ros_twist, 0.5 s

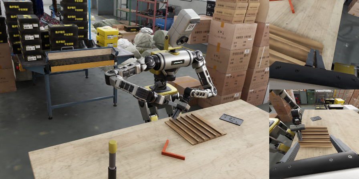R 390 -282 242, 2 89 -46, 98 8 20, 100. L 275 -120 45, 12 -65 -75, -99 -15 -4, 6. Base. Camera 1439 -1162 897, -78 48 -39, 50 86 5

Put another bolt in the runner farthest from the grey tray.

right_twist: {linear: {x: 0.000, y: 0.000, z: 0.000}, angular: {x: 0.00, y: 0.00, z: 0.00}}
right_gripper: {position: 0.100}
left_twist: {linear: {x: -0.001, y: -0.001, z: 0.015}, angular: {x: 0.00, y: 0.00, z: 0.00}}
left_gripper: {position: 0.000}
cmd_vel: {linear: {x: 0.000, y: 0.000}, angular: {z: 0.000}}
